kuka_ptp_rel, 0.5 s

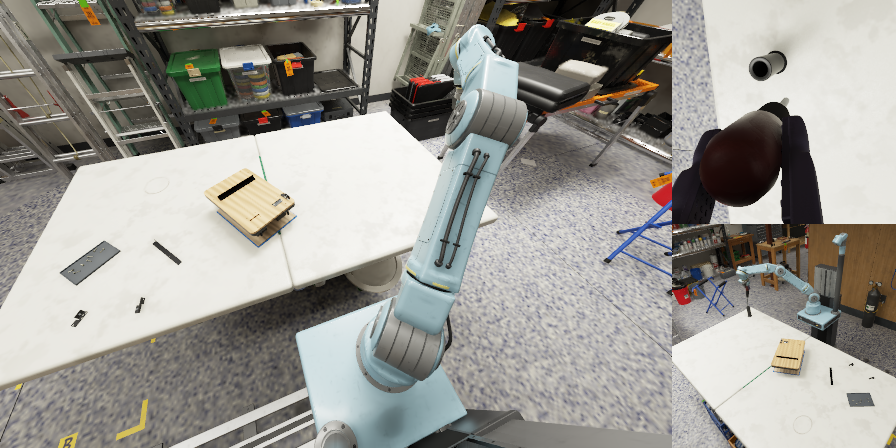R joints 46 44 16 49 -72 122 -87, 486 -432 345, -32 -18 -93, -19 97 -12, 34. Torso joints 475. Base. Camera 11 159 696, 59 -21 -78, -34 -94 0

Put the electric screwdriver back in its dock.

PTP_REL {A1 -0.48, A2 8.63, A3 -7.32, A4 -15.92, A5 -7.62, A6 7.75, A7 -32.70}
GRIP(25.8)
